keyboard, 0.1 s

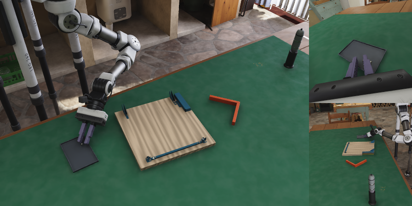R -266 873 757, -25 47 -84, -96 0 29, 17. Base. Camera 896, 0 67 74, 100 0 0

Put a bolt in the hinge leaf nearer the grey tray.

> r1
